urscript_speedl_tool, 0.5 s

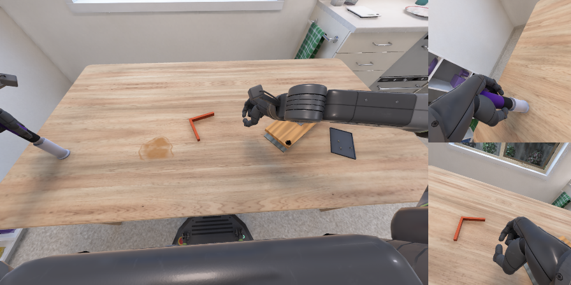R 105 385 337, -38 93 3, 3 -2 100, 1, tips 17 35 106, 18 59 107, 7 43 74, -10 40 66, -21 39 60. L -642 398 289, 1 100 -9, 87 -6 -49, 30, tips 16 -26 123, 23 -71 125, 6 -71 124, -10 -40 60, -21 -40 54. Base. Head -3 53. Camera 558, 0 85 53, 100 -1 0

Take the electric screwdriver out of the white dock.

speedl(in_tool([0.000, 0.000, 0.000, 0.00, 0.00, 0.00]), a=5) # right
rq_move(253) # right
set_thumb([0.000, 0.000, 0.000]) # right
set_index([0.000, 0.000, 0.000]) # right
set_middle([0.000, 0.000, 0.000]) # right
set_ring([0.000, 0.000, 0.000]) # right
set_little([0.000, 0.000, 0.000]) # right
speedl(in_tool([0.000, 0.001, -0.004, -0.01, 0.01, 0.00]), a=5) # left
rq_move(230) # left
set_thumb([0.002, -0.033, -0.010]) # left
set_index([-0.002, 0.024, -0.005]) # left
set_middle([0.000, 0.020, -0.005]) # left
set_ring([0.000, -0.003, -0.005]) # left
set_little([-0.001, -0.002, -0.002]) # left
set_base([0.000, 0.000, 0.000])
set_head([0.00, 0.00])
